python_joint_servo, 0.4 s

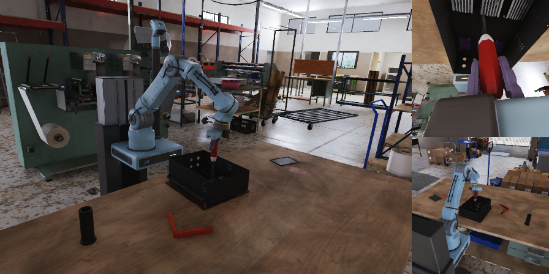R joints -5 38 0 84 -26 82 -32, 593 44 199, -20 -5 -98, 25 -97 0, 27. Torso joints 481. Base. Camera 1338 -778 559, -67 69 -28, 70 71 4
arm.servo_j([-0.089, 0.664, 0.008, 1.474, -0.448, 1.436, -0.556])
arm.gripper.move(0.027)
torso.move(0.481)
base.move(0.000, 0.000, 0.000)

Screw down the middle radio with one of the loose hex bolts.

arm.servo_j([-0.088, 0.674, 0.008, 1.482, -0.441, 1.411, -0.545])
arm.gripper.move(0.000)
